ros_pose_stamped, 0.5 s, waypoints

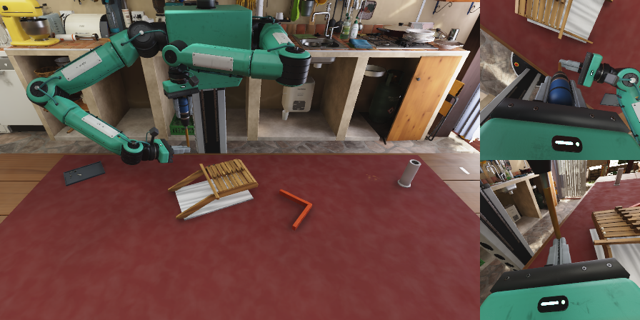R 314 -156 116, -28 92 -27, 96 29 0, 2. L 312 -146 278, 0 0 -100, 29 -96 0, 36. Base. Camera 1194 -165 700, -77 21 -60, 25 97 1
right_pose: {position: {x: 0.3138, y: -0.1562, z: 0.1161}, orientation: {x: -0.475, y: -0.642, z: -0.358, w: 0.484}}
right_gripper: {position: 0.0015}
left_pose: {position: {x: 0.3122, y: -0.1457, z: 0.2780}, orientation: {x: 0.989, y: 0.147, z: -0.001, w: 0.002}}
left_gripper: {position: 0.0358}
base: {forward: 0.0000, left: 0.0000, turn_left: 0.000}

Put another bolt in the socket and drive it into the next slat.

right_pose: {position: {x: 0.3124, y: -0.1538, z: 0.1161}, orientation: {x: -0.444, y: -0.597, z: -0.401, w: 0.535}}
right_gripper: {position: 0.0001}
left_pose: {position: {x: 0.3127, y: -0.1438, z: 0.2800}, orientation: {x: 0.990, y: 0.142, z: 0.002, w: 0.002}}
left_gripper: {position: 0.0000}
